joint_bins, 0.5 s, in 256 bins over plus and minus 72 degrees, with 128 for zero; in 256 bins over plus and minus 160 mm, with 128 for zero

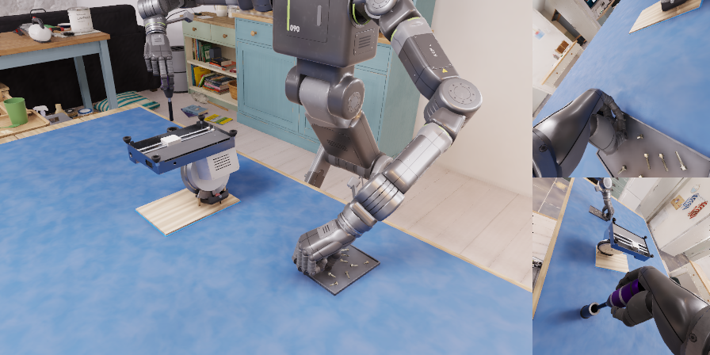R joints 69 80 -72 119 101 -55 -27, 376 -274 241, 0 1 -100, 51 86 0, 29, tips 16 27 124, 24 71 125, 6 71 125, -10 43 56, -22 42 51. L joints 30 53 -43 64 99 -43 -58, 491 405 0, 4 -3 -100, -77 64 -5, 0, tips 18 -40 106, 19 -54 108, 7 -43 74, -10 -40 66, -21 -39 60. Torso joints 347. Base. Camera 1058 834 621, -62 -62 -49, -71 70 0

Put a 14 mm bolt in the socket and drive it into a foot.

128 128 128 128 128 128 128 37 128 128 128 128 128 128 128 128 128 128 128 128 128 128 128 128 128 128 128 128 128 128 0 129 125 127 129 131 126 128 128 123 128 128 125 129 128 124 128 128 128 128
